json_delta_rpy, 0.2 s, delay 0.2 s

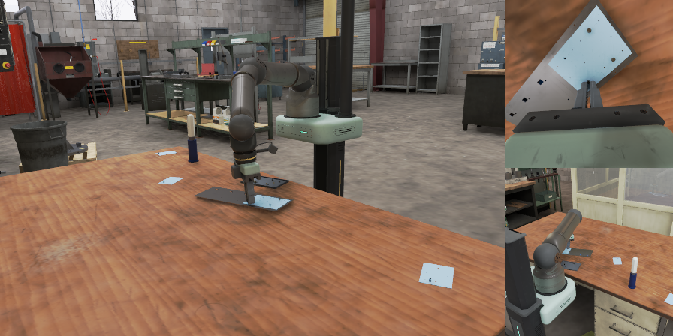R 608 369 784, -8 2 -100, 31 95 0, 5. Base. Camera 1322 1353 1209, -57 -78 -26, -80 60 -3

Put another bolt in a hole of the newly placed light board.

{"arm": {"position": {"x": -1.5, "y": -2.1, "z": 1.0}, "rotation": {"roll": 0.1, "pitch": -0.2, "yaw": -13.0}}}
